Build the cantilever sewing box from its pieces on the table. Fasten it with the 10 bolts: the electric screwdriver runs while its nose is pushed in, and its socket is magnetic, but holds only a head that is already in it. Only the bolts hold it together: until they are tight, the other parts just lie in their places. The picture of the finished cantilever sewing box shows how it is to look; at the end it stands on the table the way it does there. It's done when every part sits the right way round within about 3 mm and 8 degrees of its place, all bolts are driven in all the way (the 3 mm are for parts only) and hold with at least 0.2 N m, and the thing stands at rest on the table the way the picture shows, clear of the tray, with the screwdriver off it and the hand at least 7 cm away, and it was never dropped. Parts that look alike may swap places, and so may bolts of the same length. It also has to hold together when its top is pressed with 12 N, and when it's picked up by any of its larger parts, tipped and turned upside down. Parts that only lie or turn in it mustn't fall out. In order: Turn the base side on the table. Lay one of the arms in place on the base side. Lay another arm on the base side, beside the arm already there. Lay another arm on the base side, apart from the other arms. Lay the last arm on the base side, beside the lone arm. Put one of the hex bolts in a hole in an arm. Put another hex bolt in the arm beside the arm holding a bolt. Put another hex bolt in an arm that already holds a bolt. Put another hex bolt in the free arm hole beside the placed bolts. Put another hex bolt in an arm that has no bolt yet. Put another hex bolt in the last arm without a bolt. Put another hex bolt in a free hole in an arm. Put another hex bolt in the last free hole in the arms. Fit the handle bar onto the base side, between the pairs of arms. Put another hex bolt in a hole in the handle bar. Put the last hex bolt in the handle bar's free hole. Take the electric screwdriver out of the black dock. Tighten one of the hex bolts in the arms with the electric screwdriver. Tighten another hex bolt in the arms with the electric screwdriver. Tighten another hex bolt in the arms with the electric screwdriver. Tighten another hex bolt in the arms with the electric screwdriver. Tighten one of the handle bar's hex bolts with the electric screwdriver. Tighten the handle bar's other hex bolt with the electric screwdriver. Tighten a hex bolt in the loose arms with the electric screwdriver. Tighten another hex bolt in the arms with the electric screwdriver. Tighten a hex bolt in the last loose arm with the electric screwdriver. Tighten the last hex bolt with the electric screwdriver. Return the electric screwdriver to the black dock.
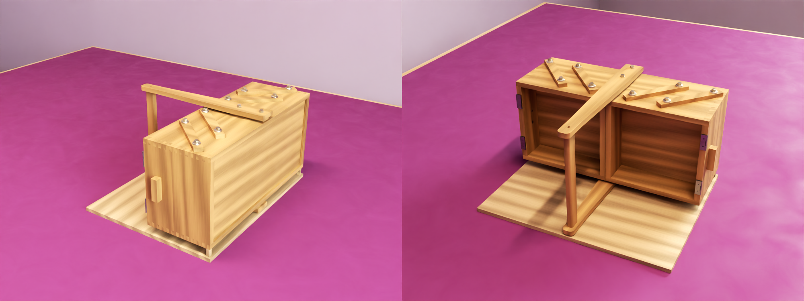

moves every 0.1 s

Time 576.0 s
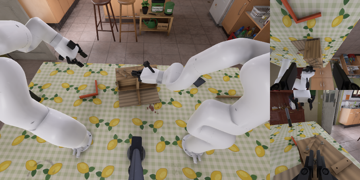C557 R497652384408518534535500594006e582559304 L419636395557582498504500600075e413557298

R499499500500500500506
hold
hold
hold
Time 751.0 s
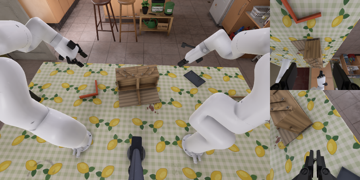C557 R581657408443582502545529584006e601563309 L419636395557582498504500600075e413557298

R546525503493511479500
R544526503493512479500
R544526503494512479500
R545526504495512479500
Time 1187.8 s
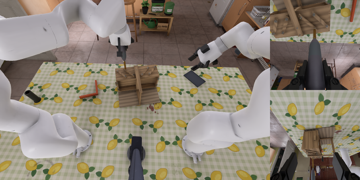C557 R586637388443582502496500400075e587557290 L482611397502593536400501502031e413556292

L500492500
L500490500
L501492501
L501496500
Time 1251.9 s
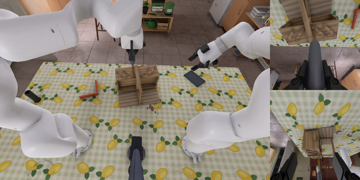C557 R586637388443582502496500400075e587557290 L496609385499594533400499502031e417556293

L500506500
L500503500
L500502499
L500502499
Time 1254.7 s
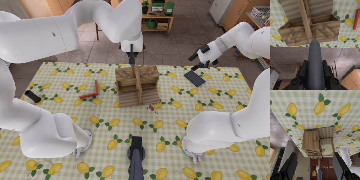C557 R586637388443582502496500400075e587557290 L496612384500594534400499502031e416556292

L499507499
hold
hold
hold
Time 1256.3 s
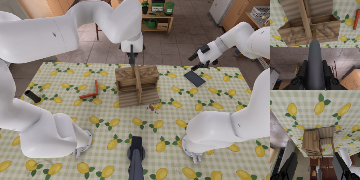C557 R586637388443582502496500400075e587557290 L496613384500594534400499502031e416556292

hold
hold
L499507500
hold
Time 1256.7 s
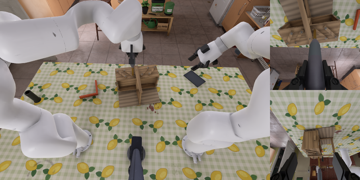C557 R586637388443582502496500400075e587557290 L496613384500594533400499502031e416556292

hold
hold
hold
L499507499
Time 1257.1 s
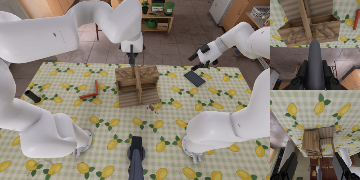C557 R586637388443582502496500400075e587557290 L496613384500594533400499502031e416556292

hold
L499507499
hold
L499508499
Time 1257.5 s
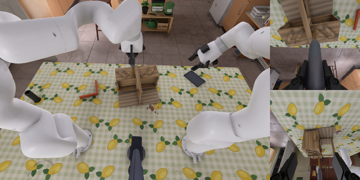C557 R586637388443582502496500400075e587557290 L495613384500594534400500502031e416556292

hold
hold
hold
hold
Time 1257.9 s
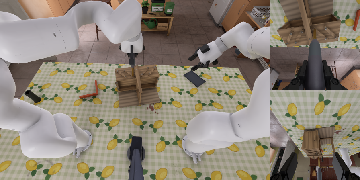C557 R586637388443582502496500400075e587557290 L495613384500594534400500501031e416556292

hold
hold
hold
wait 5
L500501500
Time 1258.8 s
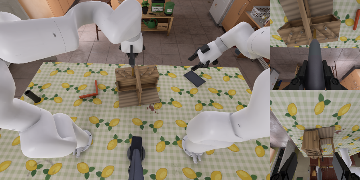C557 R586637388443582502496500400075e587557290 L495613384500594534400500502031e416556292

L500492502
L500486502
L499478501
L501477502
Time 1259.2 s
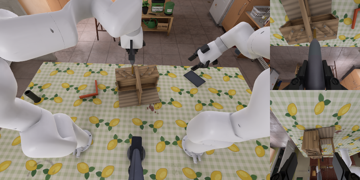C557 R586637388443582502496500400075e587557290 L495608385500594533400499502031e417556293

L503484503
L506490508
L509492512
L510496515
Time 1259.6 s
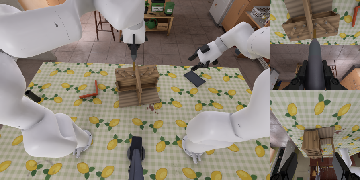C557 R586637388443582502496500400075e587557290 L498603388499595532400499502031e420556295

L509498516
L508499515
L507500512
L506500508
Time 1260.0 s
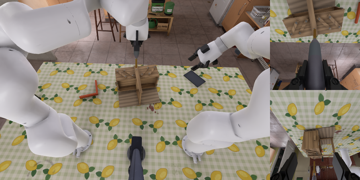C557 R586637388443582502496500400075e587557290 L502603394499595533400499502031e426557299

L503500504
hold
L501499500
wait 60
L500501500
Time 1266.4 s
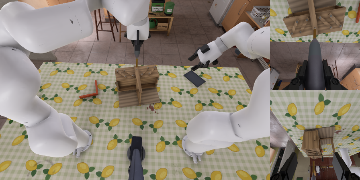C557 R586637388443582502496500400075e587557290 L502603395499594533400499502031e427557300

L499505501
L499509501
L500511500
L501509500
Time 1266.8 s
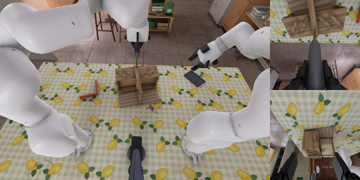C557 R586637388443582502496500400075e587557290 L502606395499595533400499501031e427557300

L501508500
L500505501
L500504500
L500502499
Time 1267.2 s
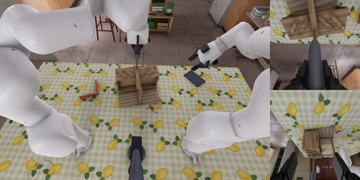C557 R586637388443582502496500400075e587557290 L502609395499595533400499502031e427557300

L500502499
L499503499
L499504499
L499506499
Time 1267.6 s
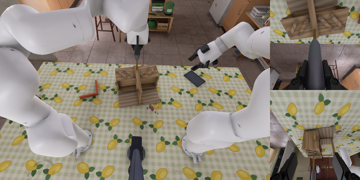C557 R586637388443582502496500400075e587557290 L502609395500594533400499502031e427557299

L499507499
L499508499
L499508499
L499509499
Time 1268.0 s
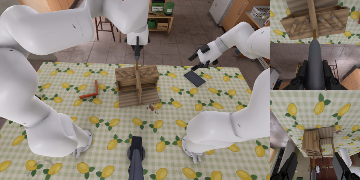C557 R586637388443582502496500400075e587557290 L502610395500594533400499502031e426557299

hold
L499509499
hold
hold
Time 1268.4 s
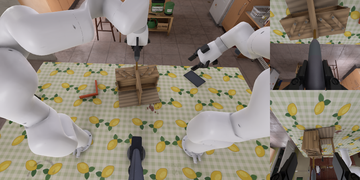C557 R586637388443582502496500400075e587557290 L502611395500594533400499502031e426557299

L499507500
hold
hold
hold
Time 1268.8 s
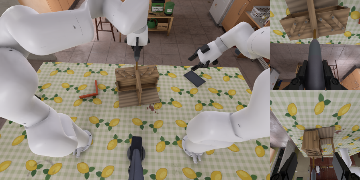C557 R586637388443582502496500400075e587557290 L502611395500594533400499502031e426557299

L500507500
hold
hold
L499507499
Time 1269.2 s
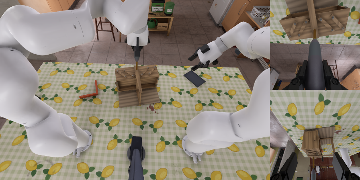C557 R586637388443582502496500400075e587557290 L502611395500594533400499502031e426557299

hold
L499508500
hold
hold
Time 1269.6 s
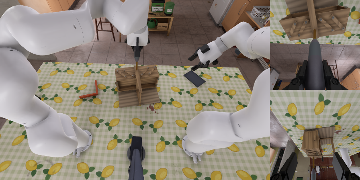C557 R586637388443582502496500400075e587557290 L502611395500594533400499502031e426557299

hold
L500507499
hold
L499507499
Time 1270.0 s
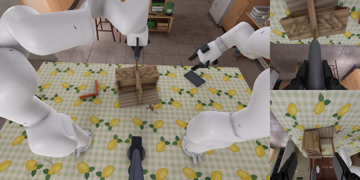C557 R586637388443582502496500400075e587557290 L502611395500594533400499502031e426557299

hold
hold
L499507500
hold
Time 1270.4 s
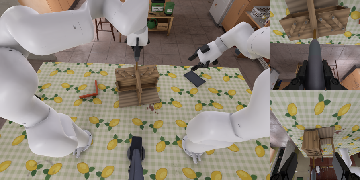C557 R586637388443582502496500400075e587557290 L502611395500594533400499502031e426557299

hold
L498507499
hold
L499507499
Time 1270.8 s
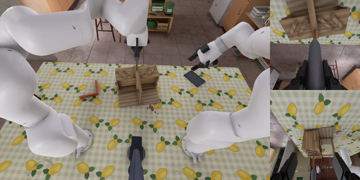C557 R586637388443582502496500400075e587557290 L502612395500594534400500502031e426557299

hold
hold
L500507500
hold
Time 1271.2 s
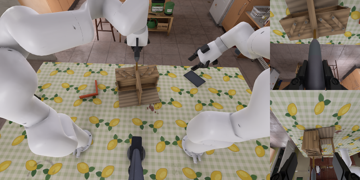C557 R586637388443582502496500400075e587557290 L502612395500594533400499502031e426557299

hold
L499507499
L499508499
hold
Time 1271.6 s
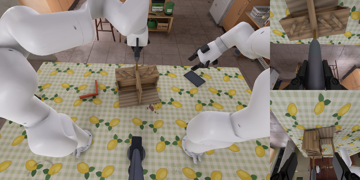C557 R586637388443582502496500400075e587557290 L502612395500594533400499502031e426557299

hold
hold
hold
hold
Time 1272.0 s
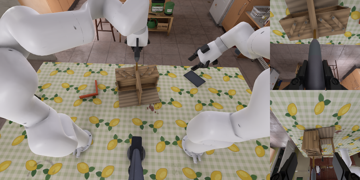C557 R586637388443582502496500400075e587557290 L502612395500594533400499502031e426557299

hold
hold
hold
L499508499
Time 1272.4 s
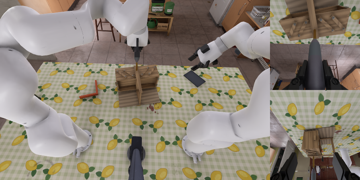C557 R586637388443582502496500400075e587557290 L502612395500594533400499502031e426557299

hold
hold
hold
hold
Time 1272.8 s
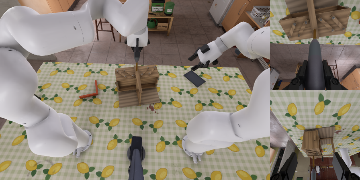C557 R586637388443582502496500400075e587557290 L502612395500594534400499501031e426557299

hold
hold
hold
hold
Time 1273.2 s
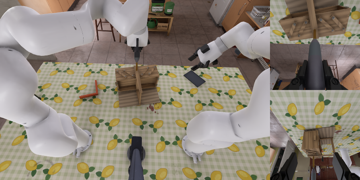C557 R586637388443582502496500400075e587557290 L502612395500594534400499502031e426557299

hold
hold
hold
hold
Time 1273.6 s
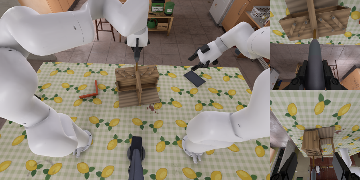C557 R586637388443582502496500400075e587557290 L502612395500594534400499502031e426557299

hold
hold
hold
hold
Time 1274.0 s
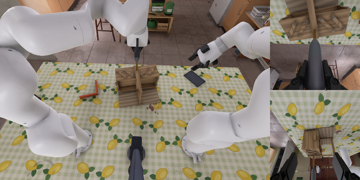C557 R586637388443582502496500400075e587557290 L502612395500594534400499502031e426557299

hold
hold
hold
hold
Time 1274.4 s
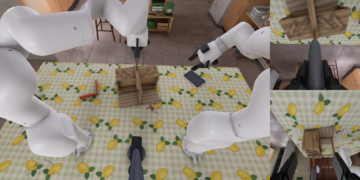C557 R586637388443582502496500400075e587557290 L502612395500594534400499502031e426557299

hold
hold
hold
hold
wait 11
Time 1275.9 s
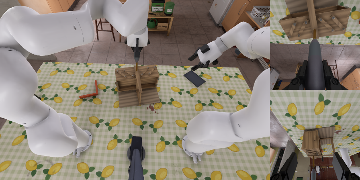C557 R586637388443582502496500400075e587557290 L502612395500594534400499502031e426557299

hold
hold
hold
hold
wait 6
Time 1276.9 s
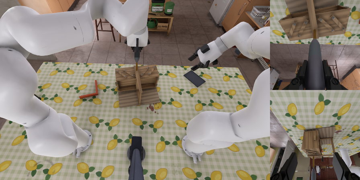C557 R586637388443582502496500400075e587557290 L502612395500594534400499502031e426557299

hold
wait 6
L499506499
L500500500
L500493501
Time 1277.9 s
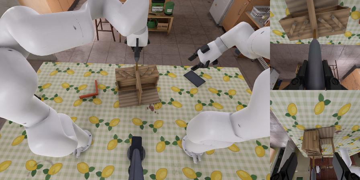C557 R586637388443582502496500400075e587557290 L502612395500594534400499502031e426557299

L500488500
L500481500
L500478502
L499486504
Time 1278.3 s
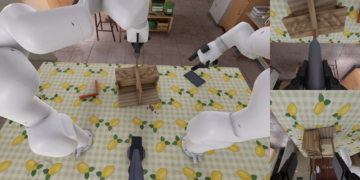C557 R586637388443582502496500400075e587557290 L502606395500594533400499502031e427557299

L499491508
L498492512
L497495515
L497498515500500499500
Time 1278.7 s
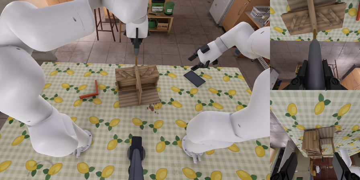C557 R586637388443582502496500400075e587557290 L501603399499595533400499502031e429558302

L499499512
L499498510
L499499507
hold
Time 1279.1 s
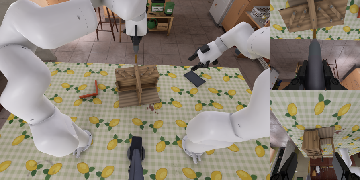C557 R586637388443582502496500400075e587557290 L501603404500595532400499502031e431558304

L500498502
hold
hold
hold
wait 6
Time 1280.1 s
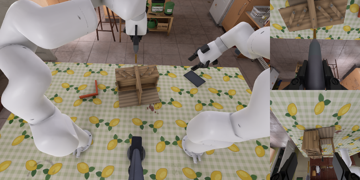C557 R586637388443582502496500400075e587557290 L501603404500595533400500502031e431558304

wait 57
L499501499
L499505499
L500509499
L500510499
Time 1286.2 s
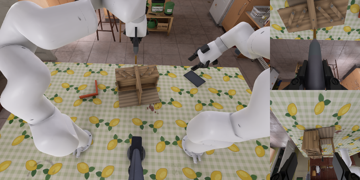C557 R586637388443582502496500400075e587557290 L500605404500595533400500502031e431558303

L500508500
L500506501
L500505500
L500505500
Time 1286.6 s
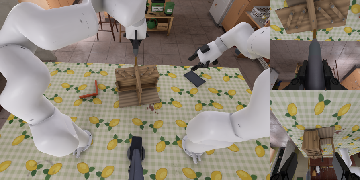C557 R586637388443582502496500400075e587557290 L500609404500595532400499502031e431558303

L500502500
L499502499
L499503499
L499504499
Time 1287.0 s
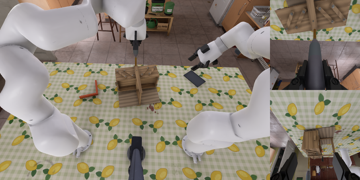C557 R586637388443582502496500400075e587557290 L500609404500594533400500502031e430558303

L500505499
L500507499
L500508499
L499509499
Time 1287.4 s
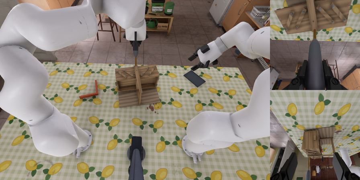C557 R586637388443582502496500400075e587557290 L500610404501594533400500502031e430558303

L499508499
L498509500
hold
L499508501
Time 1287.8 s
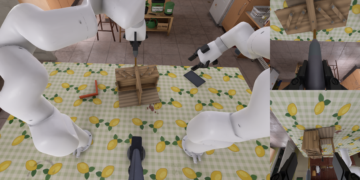C557 R586637388443582502496500400075e587557290 L500610404501594533400500502031e430558303

hold
L500509499
hold
L498509501
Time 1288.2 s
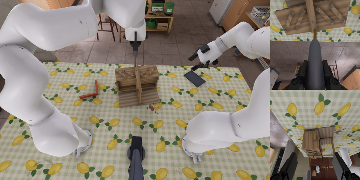C557 R586637388443582502496500400075e587557290 L500610404499595532400499501031e430558303

hold
hold
L502510497
hold
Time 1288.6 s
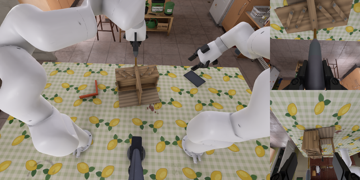C557 R586637388443582502496500400075e587557290 L500610404501594534400501502031e429558302

hold
L499509499
L500510499
hold
